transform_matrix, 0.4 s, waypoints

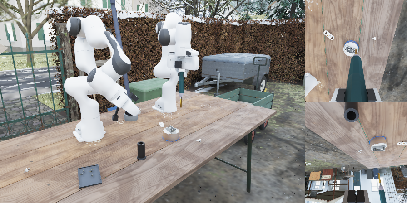R 451 -309 1023, 27 68 -69, -92 40 3, 2. L 447 35 1158, 0 0 -100, 100 8 0, 28. Camera 1232 -954 1387, -69 66 -30, 69 72 0
right matrix: -0.293 -0.916 0.273 0.451 -0.620 0.399 0.675 -0.309 -0.728 0.028 -0.685 1.023; gripper: 0.002
left matrix: -0.085 0.996 0.004 0.447 0.996 0.085 -0.004 0.035 -0.004 0.004 -1.000 1.158; gripper: 0.028

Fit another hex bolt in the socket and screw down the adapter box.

right matrix: -0.158 -0.926 0.342 0.447 -0.361 0.377 0.853 -0.196 -0.919 0.011 -0.394 0.996; gripper: 0.000
left matrix: -0.085 0.996 0.005 0.446 0.996 0.085 -0.004 0.035 -0.005 0.005 -1.000 1.160; gripper: 0.000
